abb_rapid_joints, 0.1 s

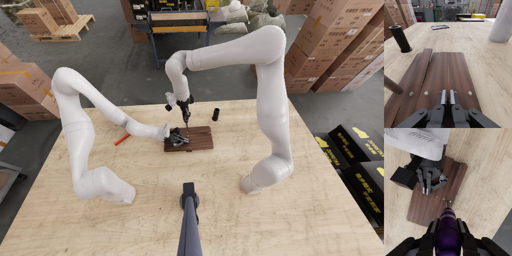R joints 21 38 -37 83 26 70 47, 432 -4 189, -1 -7 -100, 94 34 -3, 33. L joints -20 69 -45 134 43 -21 50, 341 10 43, 0 -83 -56, -100 0 -1, 6. Camera -89 -5 814, 56 -4 -83, -7 -100 0
T_ROB_R: MoveAbsJ [21.2,38.3,-37.2,83.1,25.7,70.2,47.4], vmax, fine, tool0;
T_ROB_R: g_MoveTo 32.8;
T_ROB_L: MoveAbsJ [-19.9,69.2,-45.1,134.2,42.9,-21.1,49.5], vmax, fine, tool0;
T_ROB_L: g_MoveTo 5.6;

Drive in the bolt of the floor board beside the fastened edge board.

T_ROB_R: MoveAbsJ [24.3,39.4,-36.2,80.7,26.4,73.5,45.8], vmax, fine, tool0;
T_ROB_R: g_MoveTo 23.0;
T_ROB_L: MoveAbsJ [-19.3,69.4,-44.5,134.1,42.6,-21.2,49.6], vmax, fine, tool0;
T_ROB_L: g_MoveTo 7.8;
